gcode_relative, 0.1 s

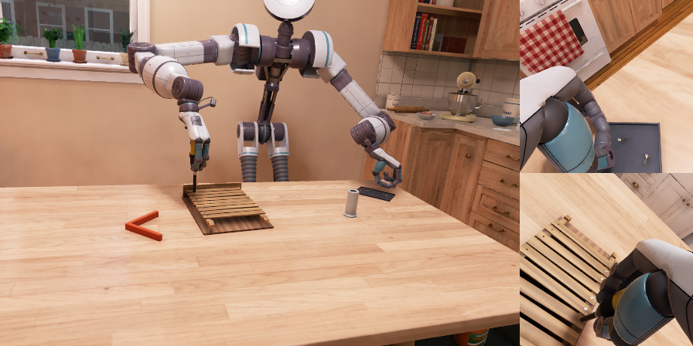R 715 -500 156, -11 -8 -99, 98 16 -12, 20, tips 22 39 153, 33 78 154, 9 80 154. L 670 300 31, 17 -6 -98, -33 -94 0, 0, tips 24 -50 133, 28 -65 135, 9 -55 88. Base. Camera 2050 -702 539, -91 30 -29, 29 96 8

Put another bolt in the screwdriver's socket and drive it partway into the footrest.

T1 G91 G1 X0.2 Y-0.1 Z-1.4 A0.0 B0.0 C0.9 S4.8
